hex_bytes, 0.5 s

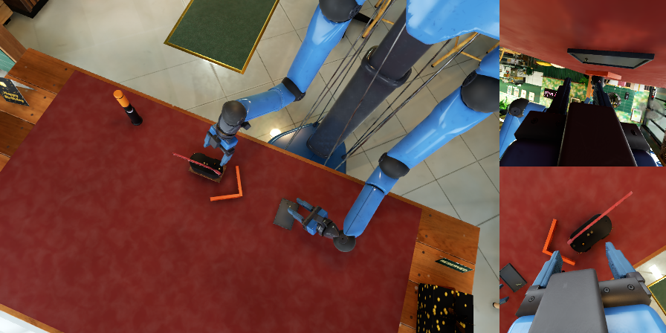R -56 976 364, -28 93 -24, -66 0 75, 84. L 259 1091 190, -65 45 61, -69 0 -73, 44. Base. Camera 1154, 7 95 31, 100 -7 0

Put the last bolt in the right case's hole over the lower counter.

8008008008008008001B188A7FC8D78357FD817E4A800800800
